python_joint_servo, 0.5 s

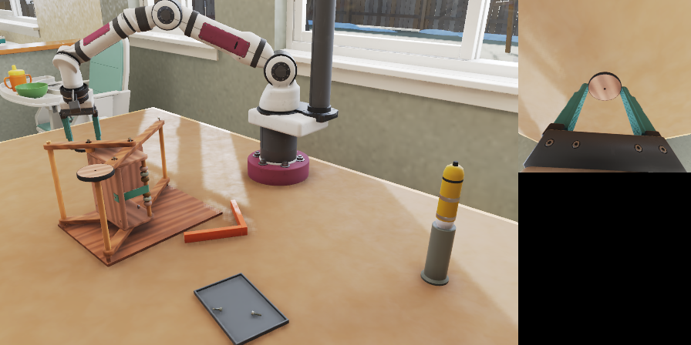R joints 46 58 60 -32 70 65, 345 -418 834, -11 -16 -98, 83 -55 0, 62. Camera 865 758 1261, -66 -64 -40, -69 72 0
arm.servo_j([0.797, 1.019, 1.054, -0.553, 1.224, 1.128])
arm.gripper.move(0.062)

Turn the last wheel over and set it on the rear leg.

arm.servo_j([0.666, 0.934, 1.004, -0.538, 1.389, 0.914])
arm.gripper.move(0.052)
